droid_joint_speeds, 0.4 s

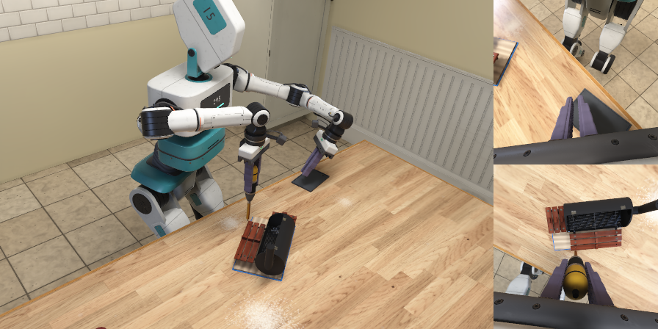R joints 131 45 -118 109 -62 84 56, 414 -210 210, 0 0 -100, 0 -100 0, 36. L joints 74 32 -69 72 -81 104 -102, 475 158 73, -35 -27 -90, -60 80 0, 11. Torso joints 279. Base. Camera 935 -1310 1094, -37 75 -55, 88 48 6

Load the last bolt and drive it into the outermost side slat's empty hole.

[0.00, 0.00, 0.00, 0.00, 0.00, 0.00, 0.00, 0.80, 0.09, 0.08, -0.13, 0.23, -0.33, -0.03, -0.41, 0.94, -0.001, 0.000, 0.000, 0.000]
